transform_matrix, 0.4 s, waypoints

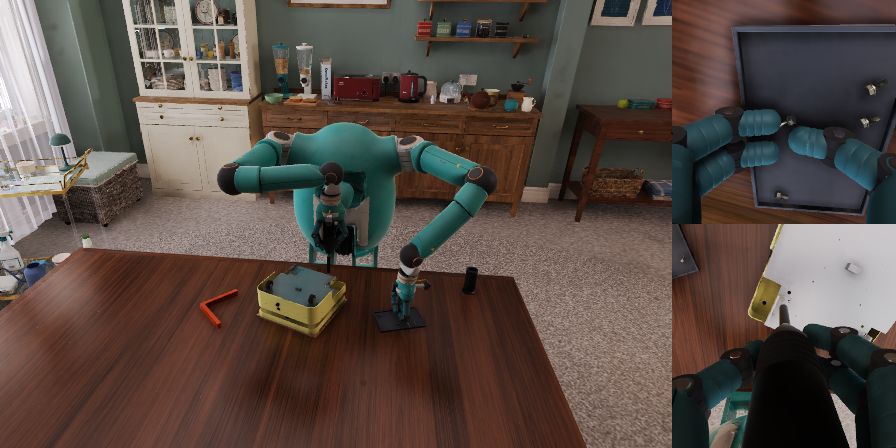R 357 -18 234, -1 -3 -100, 9 -100 3, 22, tips 0 -20 146, 12 21 146, -12 18 147. L 391 215 4, -6 -8 -99, 97 23 -8, 5, tips 0 12 130, 12 -10 131, -12 -10 130. Base. Camera 1551 108 922, -89 -8 -46, -9 100 1
right matrix: 0.996 0.088 -0.009 0.357 0.088 -0.996 -0.026 -0.018 -0.011 0.025 -1.000 0.234; gripper: 0.022; thumb: 0.000 -0.020 0.146; index: 0.012 0.021 0.146; middle: -0.012 0.018 0.147
left matrix: -0.237 0.969 -0.064 0.391 0.969 0.232 -0.080 0.215 -0.063 -0.081 -0.995 0.004; gripper: 0.005; thumb: 0.000 0.012 0.130; index: 0.012 -0.010 0.131; middle: -0.012 -0.010 0.130
base: 0.000 0.000 0.000

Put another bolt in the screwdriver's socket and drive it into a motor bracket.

right matrix: 0.996 0.090 -0.021 0.357 0.089 -0.996 -0.029 -0.018 -0.023 0.027 -0.999 0.234; gripper: 0.006; thumb: 0.000 0.011 0.129; index: 0.012 -0.006 0.133; middle: -0.012 -0.005 0.137
left matrix: -0.237 0.969 -0.064 0.391 0.969 0.232 -0.080 0.215 -0.063 -0.081 -0.995 0.003; gripper: 0.000; thumb: 0.000 0.006 0.130; index: 0.012 -0.004 0.131; middle: -0.012 -0.005 0.130
